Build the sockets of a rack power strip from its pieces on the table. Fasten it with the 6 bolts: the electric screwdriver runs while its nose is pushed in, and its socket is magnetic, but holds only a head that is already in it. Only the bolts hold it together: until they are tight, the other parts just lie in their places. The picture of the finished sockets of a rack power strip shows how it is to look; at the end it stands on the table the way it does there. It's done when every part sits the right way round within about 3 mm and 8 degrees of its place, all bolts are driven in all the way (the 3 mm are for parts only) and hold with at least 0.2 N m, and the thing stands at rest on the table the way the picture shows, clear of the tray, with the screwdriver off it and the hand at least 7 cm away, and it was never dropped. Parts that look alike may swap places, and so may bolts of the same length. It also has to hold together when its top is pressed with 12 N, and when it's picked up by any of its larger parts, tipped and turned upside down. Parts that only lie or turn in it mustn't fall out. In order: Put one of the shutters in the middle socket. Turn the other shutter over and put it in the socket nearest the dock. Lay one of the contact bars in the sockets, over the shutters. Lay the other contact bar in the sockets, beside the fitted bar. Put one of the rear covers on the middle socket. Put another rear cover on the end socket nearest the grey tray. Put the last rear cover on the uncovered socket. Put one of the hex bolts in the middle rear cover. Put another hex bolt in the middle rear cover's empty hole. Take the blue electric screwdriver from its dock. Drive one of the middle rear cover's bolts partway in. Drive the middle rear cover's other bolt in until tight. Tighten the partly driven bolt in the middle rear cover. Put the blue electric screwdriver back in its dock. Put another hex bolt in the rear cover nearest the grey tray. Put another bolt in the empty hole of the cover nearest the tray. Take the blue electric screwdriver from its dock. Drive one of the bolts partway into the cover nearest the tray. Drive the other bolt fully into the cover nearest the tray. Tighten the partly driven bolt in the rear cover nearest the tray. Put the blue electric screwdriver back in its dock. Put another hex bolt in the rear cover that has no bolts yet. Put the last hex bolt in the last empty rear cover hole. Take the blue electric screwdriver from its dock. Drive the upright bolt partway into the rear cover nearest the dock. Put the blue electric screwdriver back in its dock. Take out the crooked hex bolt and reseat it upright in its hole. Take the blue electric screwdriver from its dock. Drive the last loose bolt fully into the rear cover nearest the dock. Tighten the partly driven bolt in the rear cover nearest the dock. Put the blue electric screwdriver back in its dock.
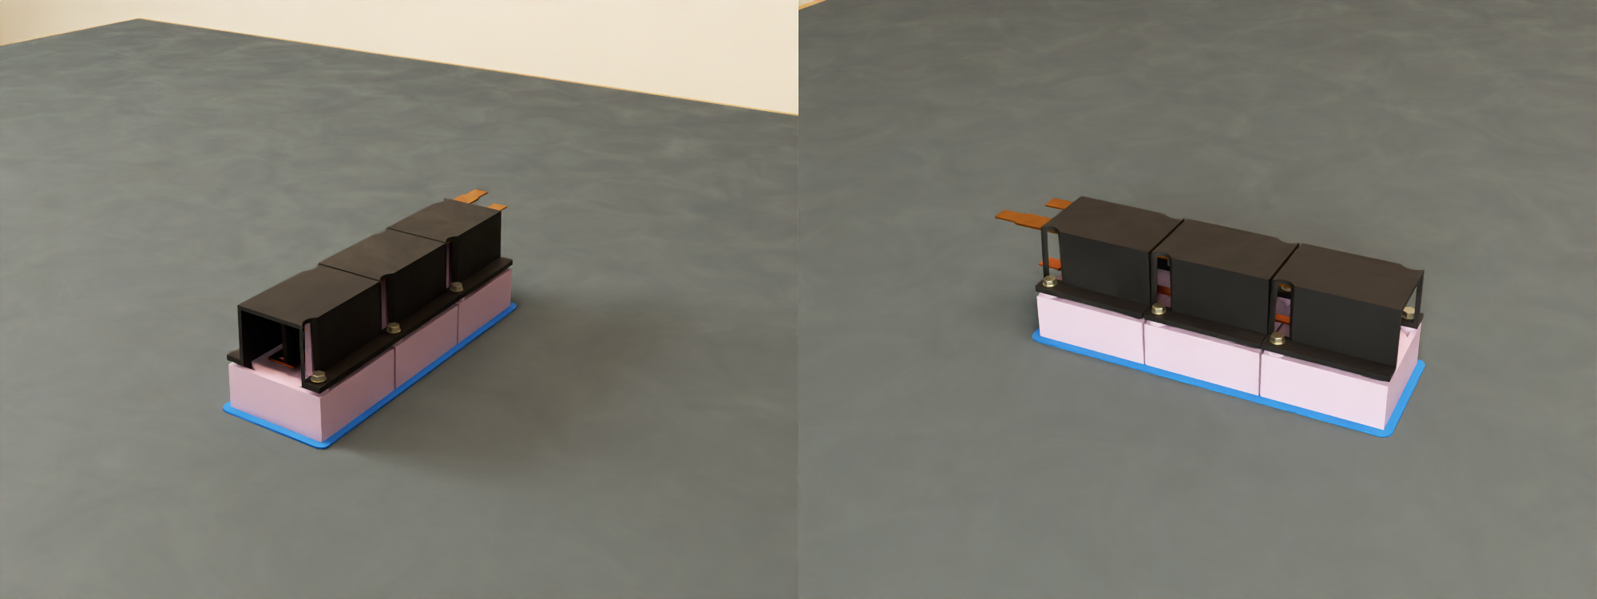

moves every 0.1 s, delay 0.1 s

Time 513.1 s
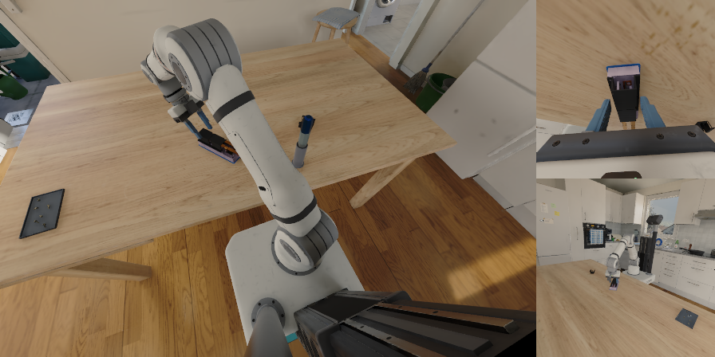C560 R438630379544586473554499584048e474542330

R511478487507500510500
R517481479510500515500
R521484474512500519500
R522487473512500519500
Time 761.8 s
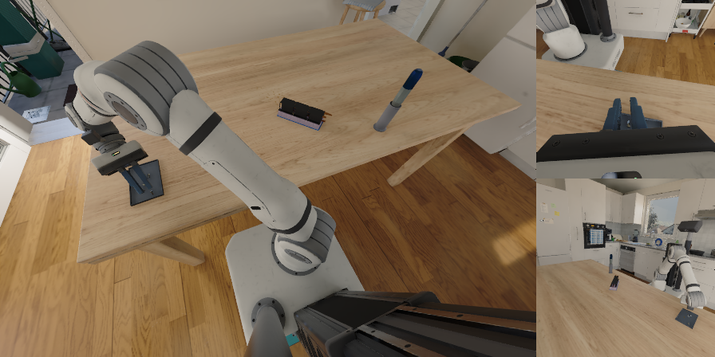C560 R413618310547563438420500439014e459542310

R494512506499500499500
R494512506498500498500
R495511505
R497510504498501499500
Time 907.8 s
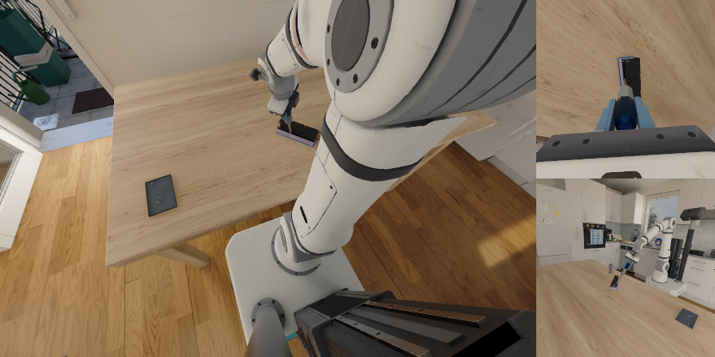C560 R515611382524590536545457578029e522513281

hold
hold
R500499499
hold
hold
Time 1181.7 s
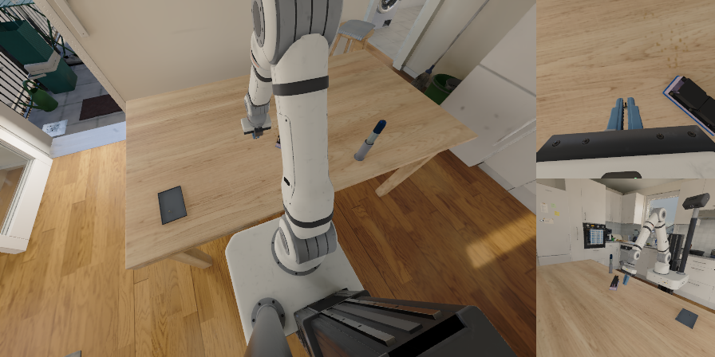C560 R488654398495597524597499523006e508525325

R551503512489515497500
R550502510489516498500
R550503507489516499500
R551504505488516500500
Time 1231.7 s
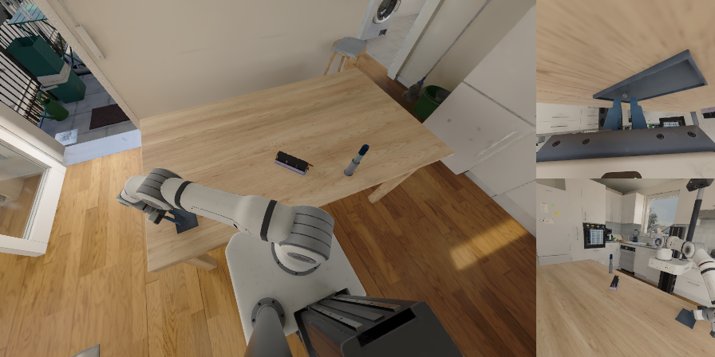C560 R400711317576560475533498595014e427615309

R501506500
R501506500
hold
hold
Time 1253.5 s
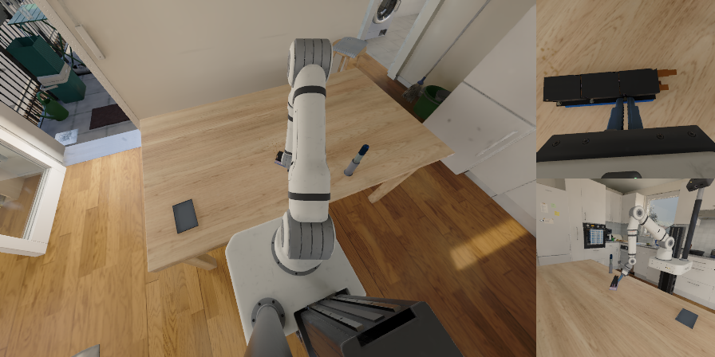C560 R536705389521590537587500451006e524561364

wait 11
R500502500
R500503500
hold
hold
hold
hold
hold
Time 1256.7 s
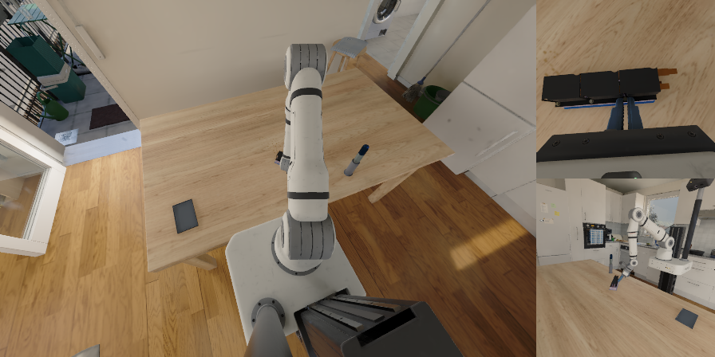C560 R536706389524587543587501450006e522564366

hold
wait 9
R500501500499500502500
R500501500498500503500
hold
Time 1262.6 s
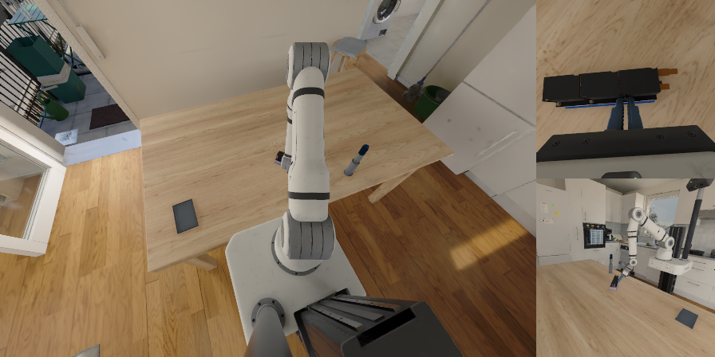C560 R536706389522588542587502450006e523563366

hold
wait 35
R500500500501500500500
R500500500502500499500
R500501500503500499500
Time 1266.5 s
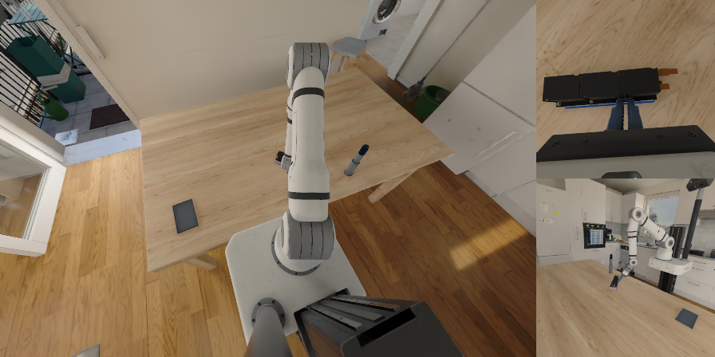C560 R536706389522588543587502451006e523564366

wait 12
R500500500
hold
hold
hold
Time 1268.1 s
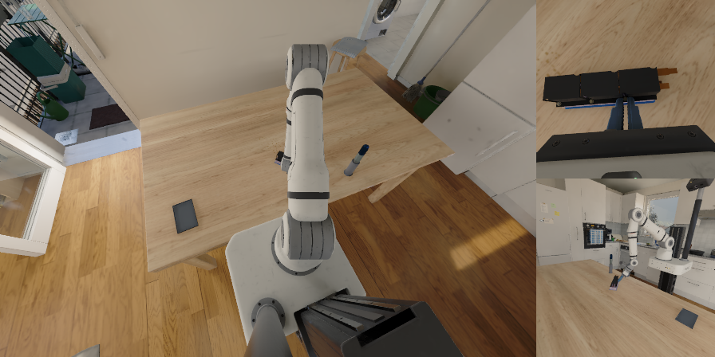C560 R536706389523587545587503451006e523565366

hold
hold
hold
hold
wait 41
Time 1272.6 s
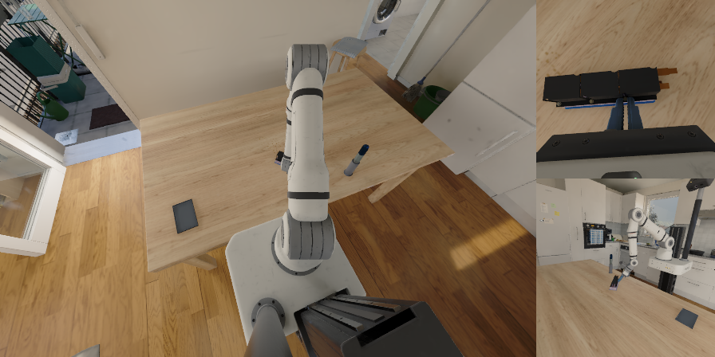C560 R536706389523587545587503451006e523565366

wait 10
R500500500500500500509
hold
hold
R500500500500500500509
R500500500500500500509
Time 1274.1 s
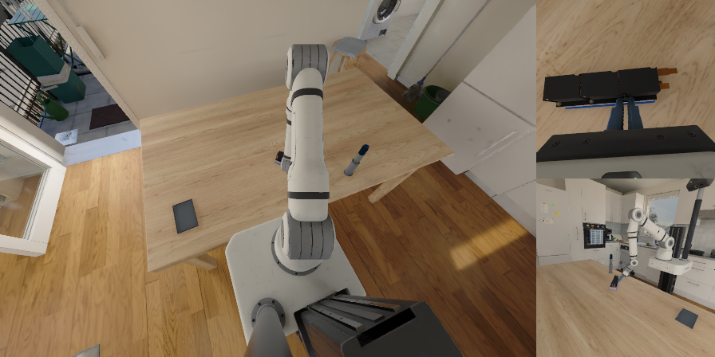C560 R536706389523587545587503451007e523565366

R500500500500500500509
R500500500500500500509
R500500500500500500509
hold
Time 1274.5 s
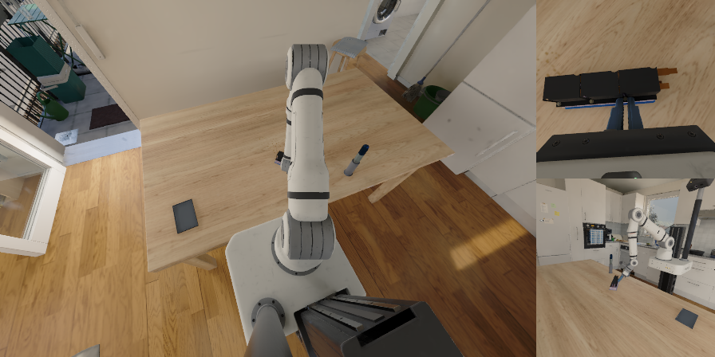C560 R536706389523587545587503450007e523565366

R500500500500500500509
hold
hold
hold
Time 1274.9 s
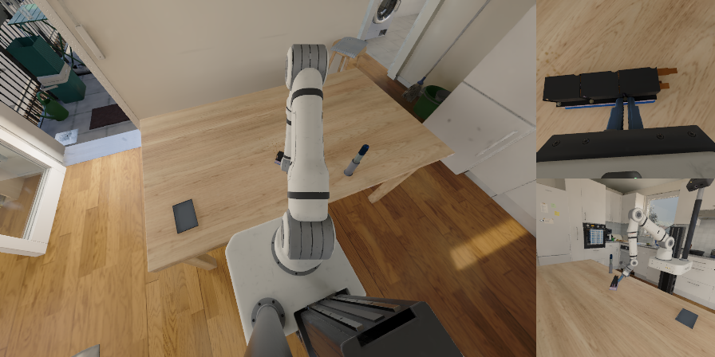C560 R536706389523587545587503450007e523565366

R500500500500500500514
R500500500500500500507
hold
R500500500500500500497
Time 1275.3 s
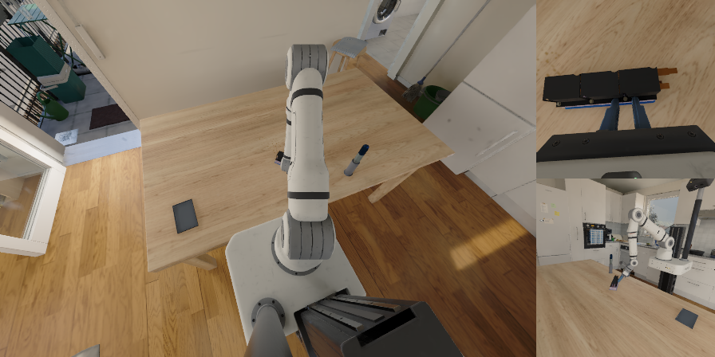C560 R536706389523587545587503450019e523565366

hold
hold
R500500500500500500497
hold
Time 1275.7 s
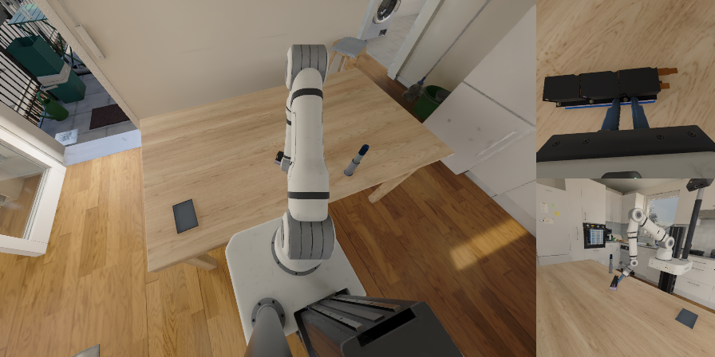C560 R536706389523587545587503450018e523565366

hold
R500499499500500500509
hold
R500500500
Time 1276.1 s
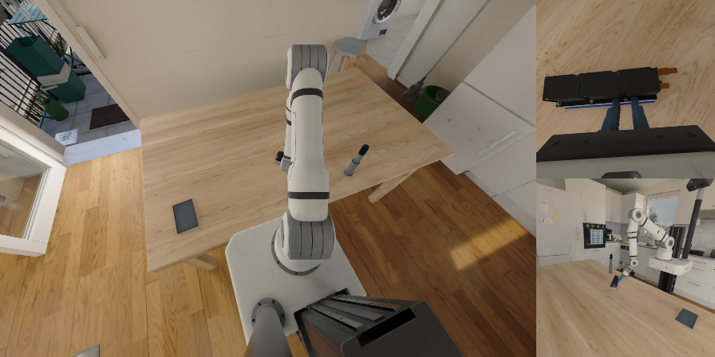C560 R536706389523587544587503450018e523565366

hold
R500500500500500500497
hold
hold
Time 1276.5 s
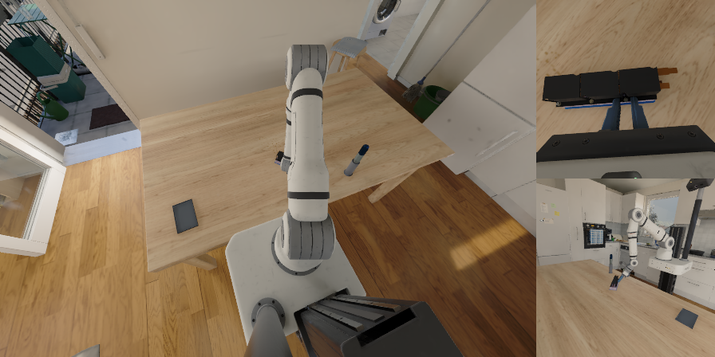C560 R536706389523587545587503450015e523565366

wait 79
R500498499
R499496498
R497492495
R495488491
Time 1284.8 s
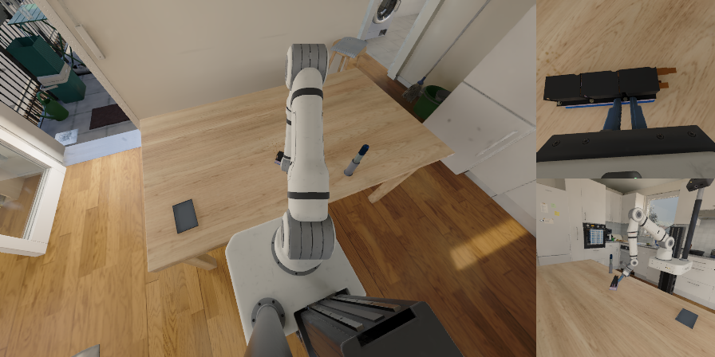C560 R536705388523587545587503450014e522564366

R495482487500501501500
R496478486500502502500
R502473488500506504500
R510470492499511507500
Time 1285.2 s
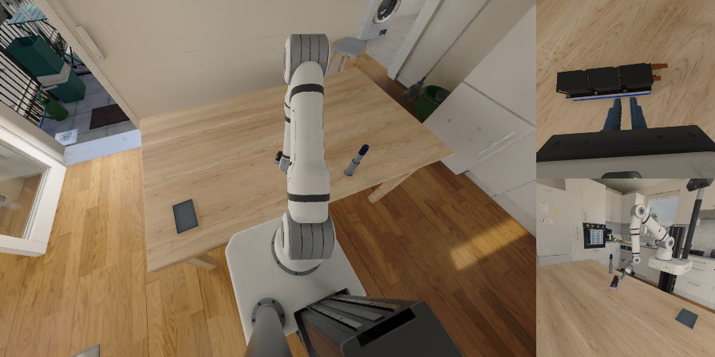C560 R534698384522587544586504449014e521557362

R520466496499516511500
R527464499499519514500
R530462502500521514500
R530462504500523514500
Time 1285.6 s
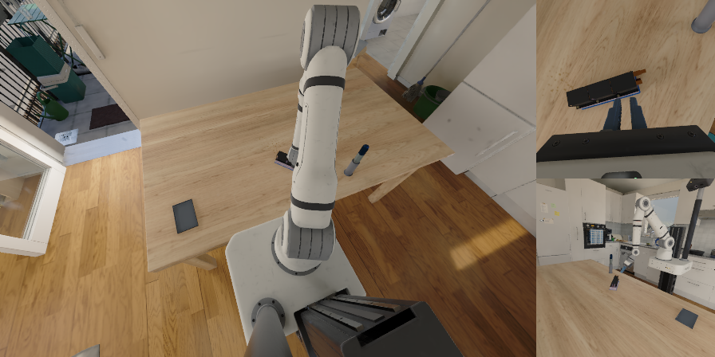C560 R542684381518590539572515432014e529541348

R529461504500524513500
R530460502500524513500
R530460501500523513500
R531460501500522513500
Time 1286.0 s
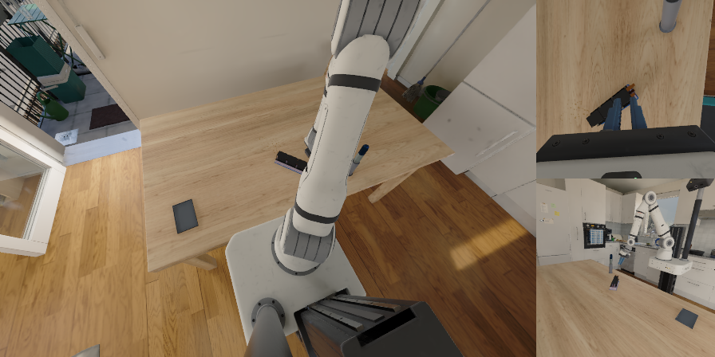C560 R555668382512593534541527413014e537528329

R531460502499522512500
R531461502499521512500
R531462502499519511500
R529461503498518510500
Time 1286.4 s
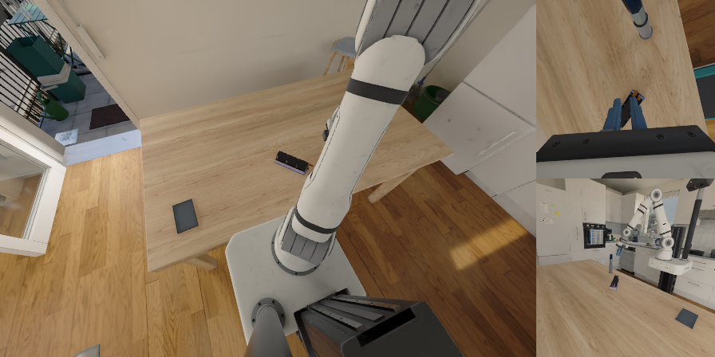C560 R568651383505595531505530405014e539521315

R529461503496516509500
R530461503496514507500
R531461503495512506500
R531460502494512505500
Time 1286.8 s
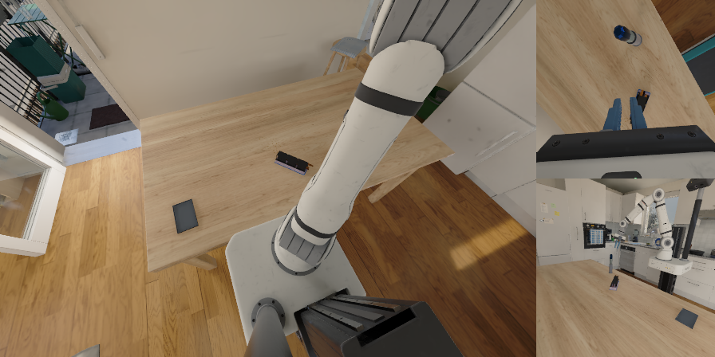C560 R581634383499597526479525406014e541519308

R531460502493512504500
R531461502492512503500
R531462502491512502500
R530462502491513501500
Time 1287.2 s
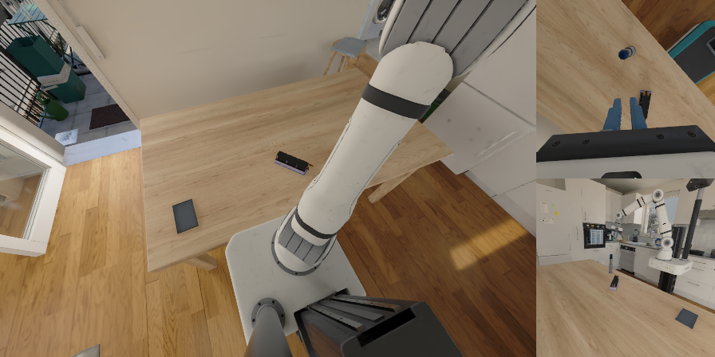C560 R594617384496598517461514409014e544519307

R529463502492512501500
R526466502492511500500
R520475501494509500500
R513484501496506500500
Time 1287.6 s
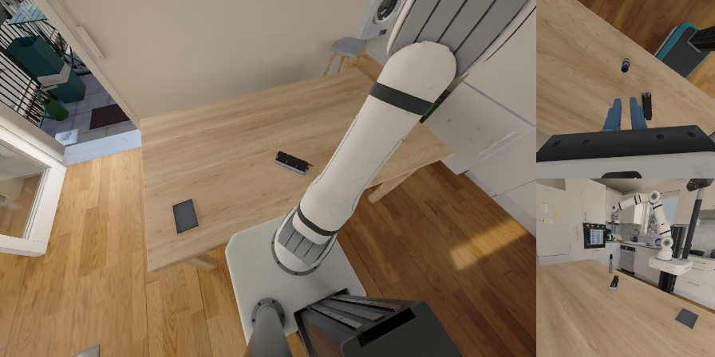C560 R606601385497600505445503417014e549522312

R507492500
hold
hold
R499500501
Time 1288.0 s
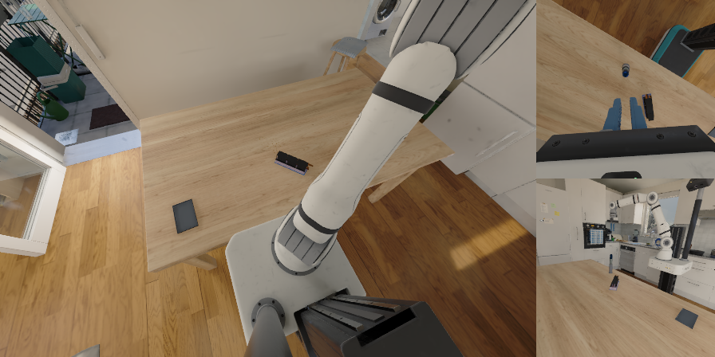C560 R610597385497600502440500420014e551523314

hold
hold
hold
R500501500
R500505500e500505500
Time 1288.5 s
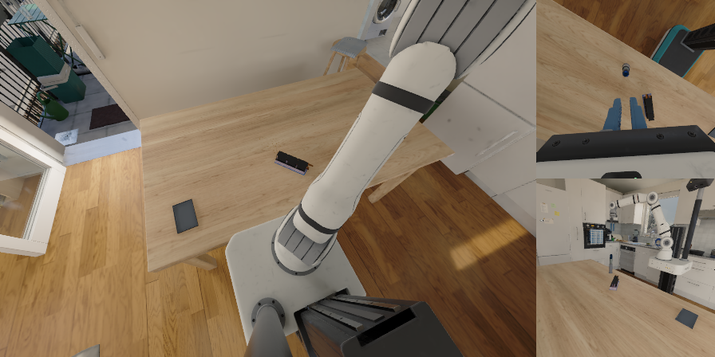C560 R610597385497600502441500420014e551523314

R500510500e500511500
R500515500e500516500
R500519500e500520500
R500524499e500525500
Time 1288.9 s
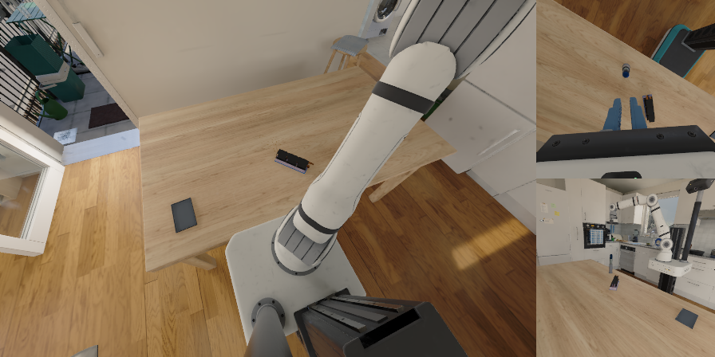C560 R610597385497600502441500420014e551522314

R500528500e500530500
R500531500e500534500
R500535500e499539499
R500537500e499544499
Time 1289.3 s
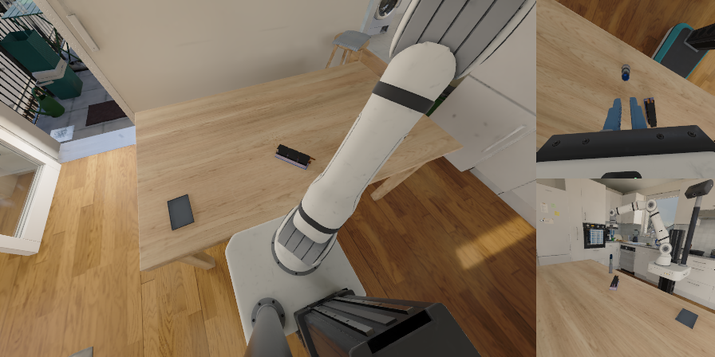C560 R610600385497600502441500420014e551522314

R500537500e498550498
R499537499e497555496
R499536499e496559495
R500535499e495563494
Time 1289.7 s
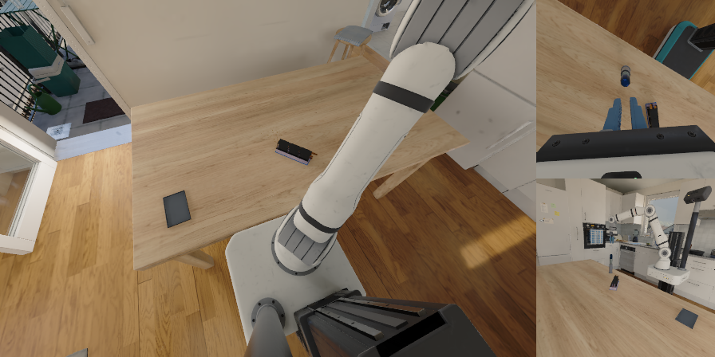C560 R610606385497600501441499420014e552523315

R500532500e494566493
R500529500e493567492
R499526499e492566491
R499522499e492564490
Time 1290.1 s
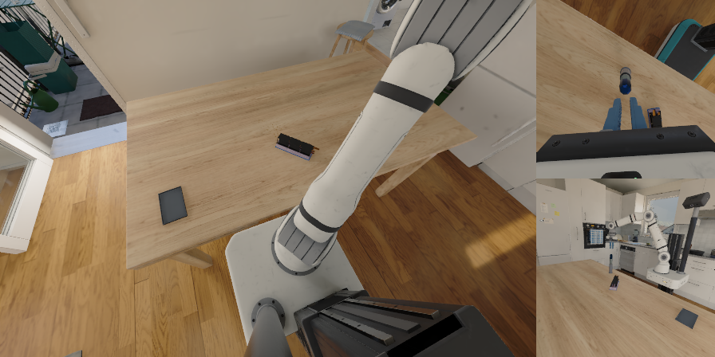C560 R610609385497600501441499420014e553524316

R499516499e492560490
R499511499e492553490
R500506499e493545491
Re494536493
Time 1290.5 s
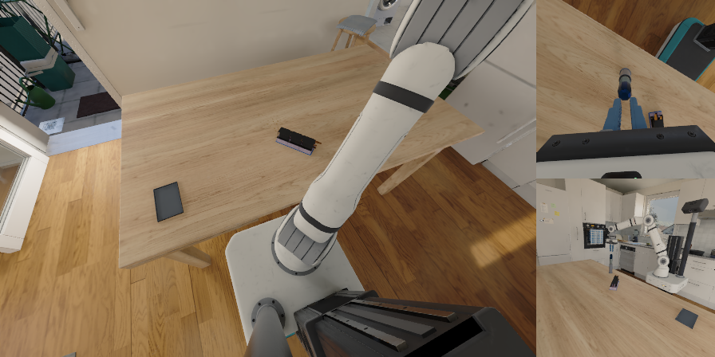C560 R610606385497600501441499420014e552523316

Re495528495
Re497519497
hold
hold
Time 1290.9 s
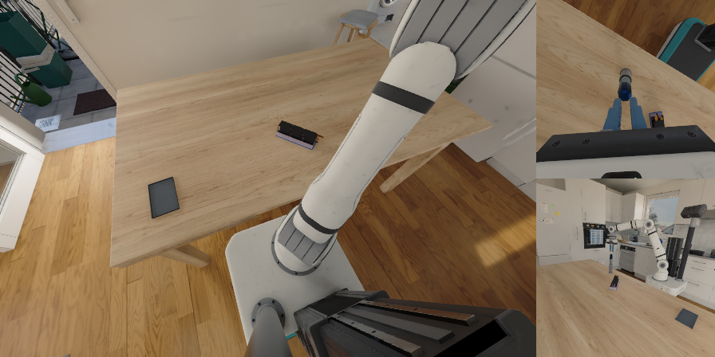C560 R610597385497600502441500420014e551523314

hold
hold
hold
R499500500500500500540
R500500500500500500540
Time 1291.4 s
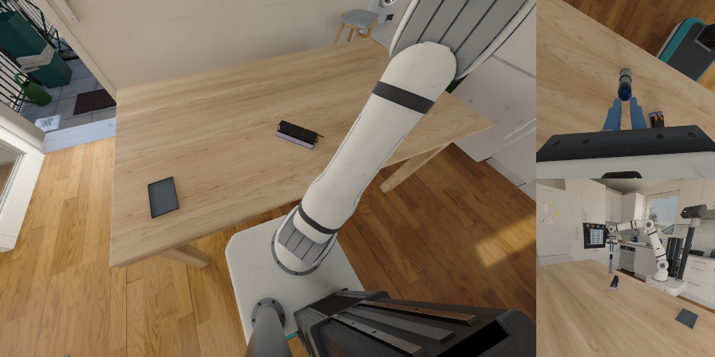C560 R610597385497600502441500420014e551523314

R500500500500501500540
R501500500499501500540
R501500500499500500535
hold
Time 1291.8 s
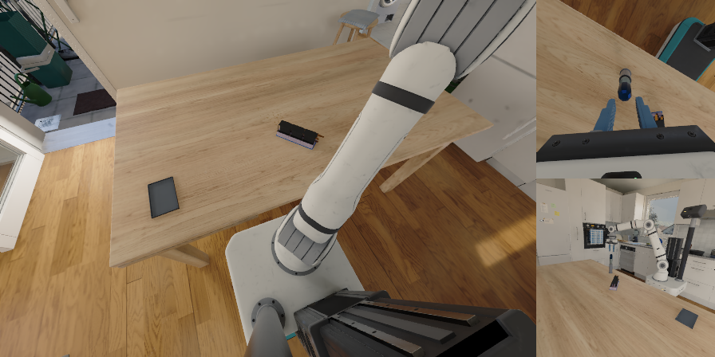C560 R610597385497600501440499420037e551524314

hold
hold
hold
hold
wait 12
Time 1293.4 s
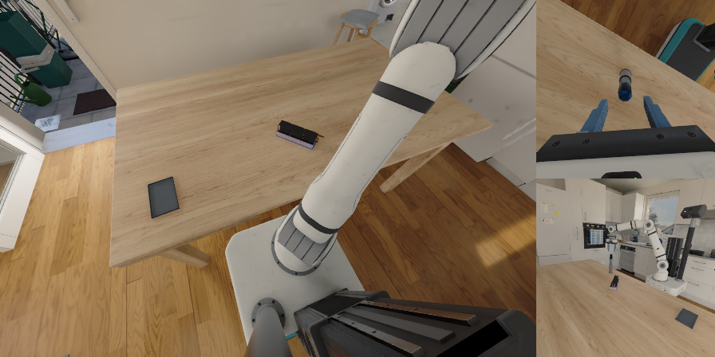C560 R610597385497600501440499420059e551524314

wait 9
R500502501
R500505501
R499511501
R499515501
R499518500
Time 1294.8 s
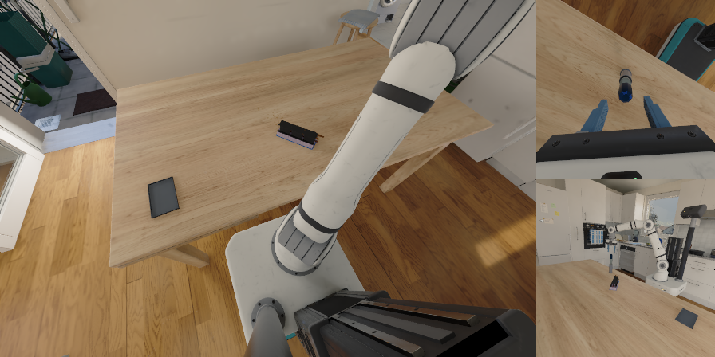C560 R610599385497600501440499420059e551524315

R500520500
R500519500499500500500
R500517500
R500515500
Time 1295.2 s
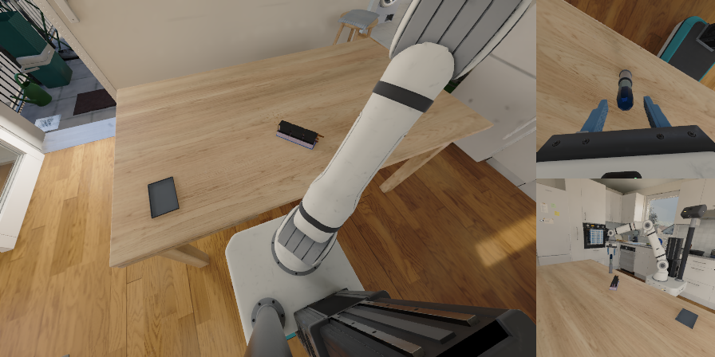C560 R610607385497600500440499420059e553525316

R500514500
R500513500
R500513501
R500511500
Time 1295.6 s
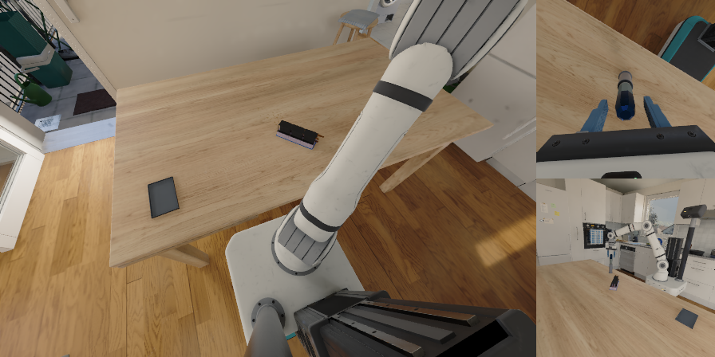C560 R610613385497600500440498420059e554526318

R500510500
R500507499
R500505499
hold
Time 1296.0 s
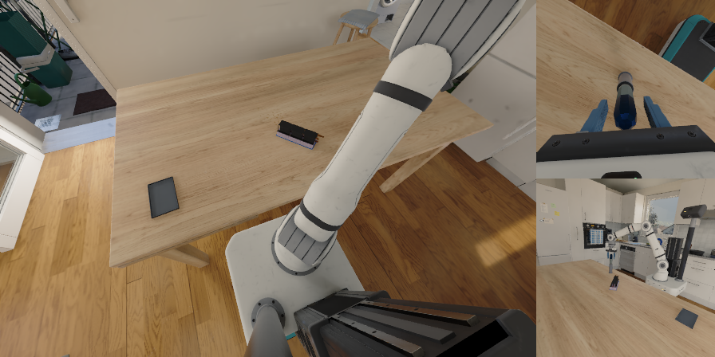C560 R610618385497600500440498420059e554527319

hold
R500500500500500500460
R500500500500500500460
R500500500500500500460
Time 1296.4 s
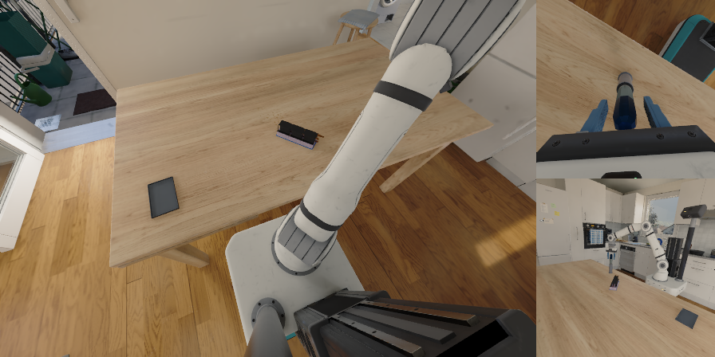C560 R610618385497600500440498420059e555527319

R500499500500500500460
R500499500500500500460
R500500500500500500463
hold
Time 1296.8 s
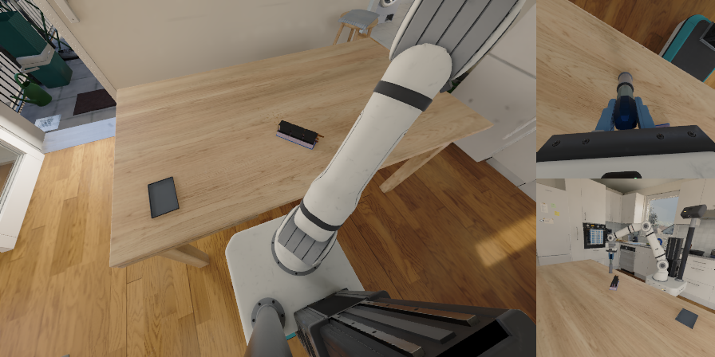C560 R610618385497600500440499420029e554527319

hold
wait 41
R499497500
R499493500
R499485499
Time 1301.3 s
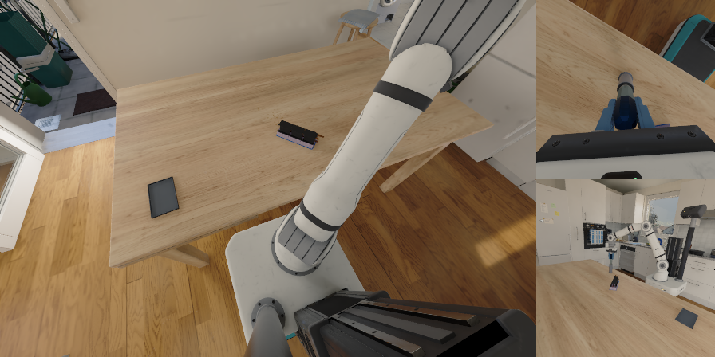C560 R610618385497600500440499420029e554527319

R500476499
R501471500
R501470501
R500470501
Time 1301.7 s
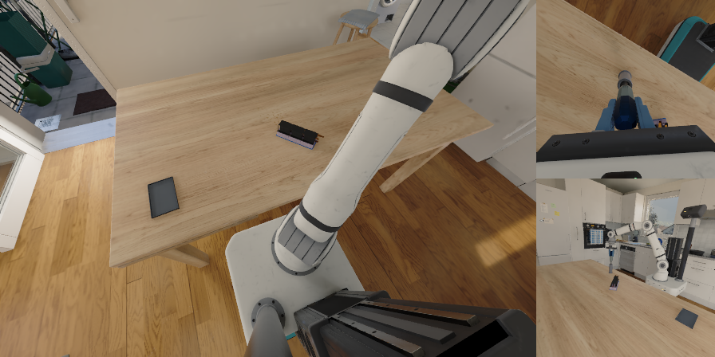C560 R610608385497600500440498420029e553525317

R500469500
R500468500
R500468500
R500470500
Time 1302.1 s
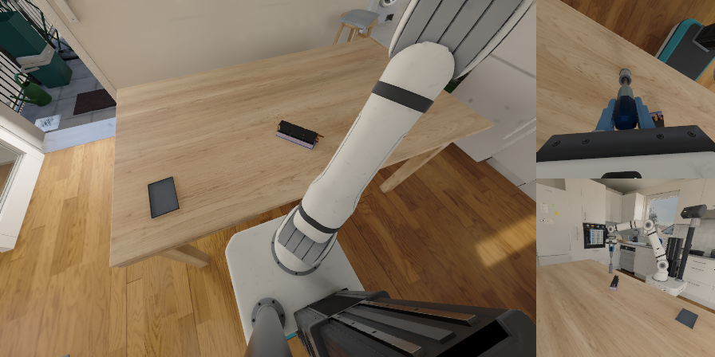C560 R610595385497600500440498420029e551524315

R500473500
R500479500
R500486500
R500492500
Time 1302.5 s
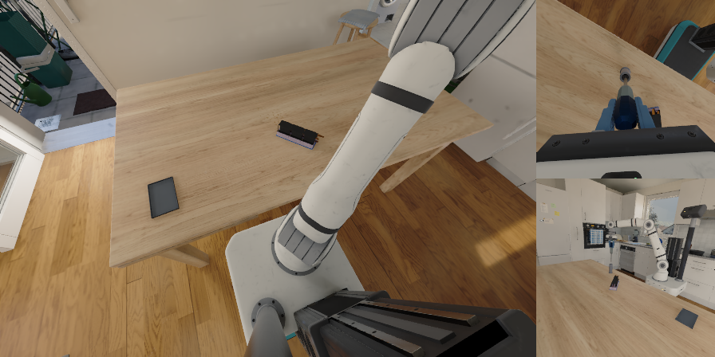C560 R610586385497600500440498420029e551524314

hold
hold
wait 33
R498499500
R494500501
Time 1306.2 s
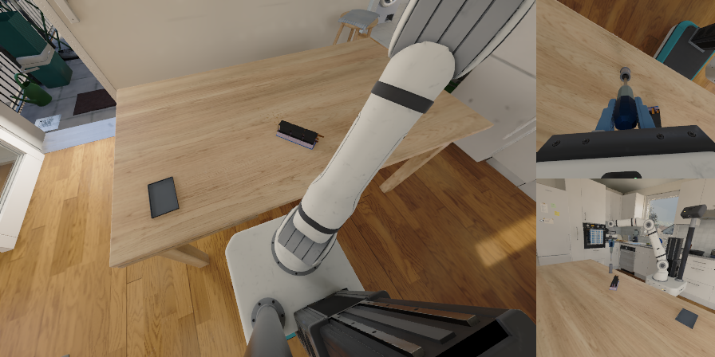C560 R610584385497600500440498420029e551524314

R487502503
R476505505500499500500
R466507507500498500500
R459508508501497500500
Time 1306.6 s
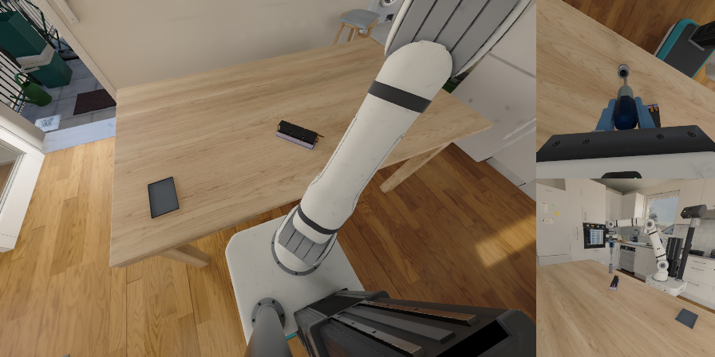C560 R604586387497600500440498420029e548522313

R456509509501497500500
R455511509500497501500
R454512510500497501500
R454512510500497501500
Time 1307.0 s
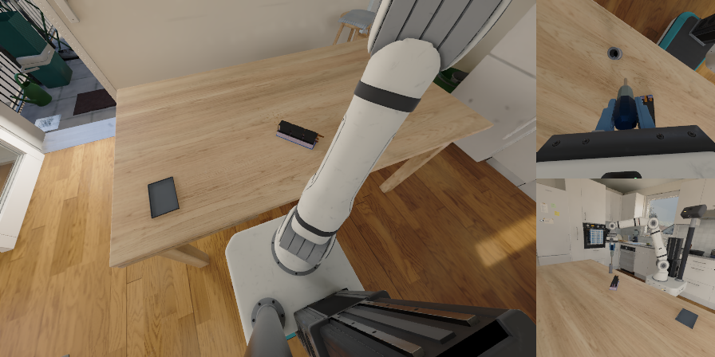C560 R586590391497600501444499417029e540520311

R454512509500498500500
R456512508500498500500
R460511506500497501500
R468512505
